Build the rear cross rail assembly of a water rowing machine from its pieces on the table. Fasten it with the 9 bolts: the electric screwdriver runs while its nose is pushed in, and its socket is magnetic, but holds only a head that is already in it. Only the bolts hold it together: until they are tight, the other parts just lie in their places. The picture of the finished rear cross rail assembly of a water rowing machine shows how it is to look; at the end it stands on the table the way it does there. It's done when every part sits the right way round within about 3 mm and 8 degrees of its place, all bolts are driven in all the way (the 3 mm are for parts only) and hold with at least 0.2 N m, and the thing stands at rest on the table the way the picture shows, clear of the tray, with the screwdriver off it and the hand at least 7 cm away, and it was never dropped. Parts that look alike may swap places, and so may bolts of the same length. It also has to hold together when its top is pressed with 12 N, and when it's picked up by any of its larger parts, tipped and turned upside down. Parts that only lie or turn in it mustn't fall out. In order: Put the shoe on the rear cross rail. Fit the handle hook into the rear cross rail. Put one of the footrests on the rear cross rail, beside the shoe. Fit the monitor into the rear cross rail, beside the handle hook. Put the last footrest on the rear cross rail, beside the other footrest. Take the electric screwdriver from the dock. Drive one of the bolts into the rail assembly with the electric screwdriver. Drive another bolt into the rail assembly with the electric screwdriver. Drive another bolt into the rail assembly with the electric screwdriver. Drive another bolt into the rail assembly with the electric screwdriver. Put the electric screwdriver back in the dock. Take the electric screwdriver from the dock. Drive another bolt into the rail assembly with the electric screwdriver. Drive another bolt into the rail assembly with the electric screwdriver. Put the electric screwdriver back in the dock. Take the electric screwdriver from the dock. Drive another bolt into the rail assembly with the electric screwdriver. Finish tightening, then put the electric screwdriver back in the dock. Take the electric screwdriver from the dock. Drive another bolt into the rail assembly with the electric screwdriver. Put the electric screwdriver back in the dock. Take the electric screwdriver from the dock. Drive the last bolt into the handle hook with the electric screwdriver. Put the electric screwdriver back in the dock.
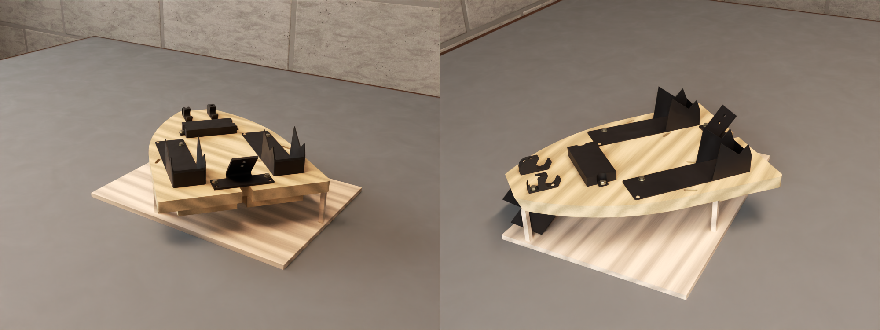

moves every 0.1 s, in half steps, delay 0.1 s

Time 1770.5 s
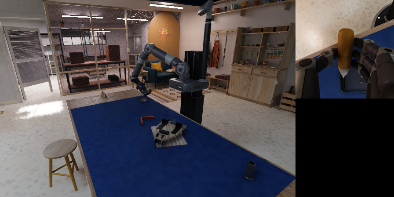C521 R490657733554579531514528405029t500474675i530526677m500526678r470526678e505523683

R498494504476516502500
R500494503
R500494500497502500500
R502494499
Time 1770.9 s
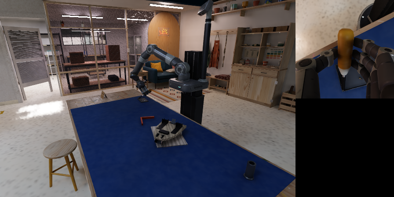C521 R490656734555582515505515401029t500474675i530525677m500526678r470526678e508525688

R507494499
R513492500
R516490497
R519492498
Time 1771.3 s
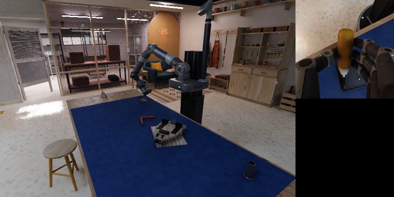C521 R491656734555582515505515401029t500474675i530526677m500526678r470526678e508524688

R516494500
hold
hold
hold
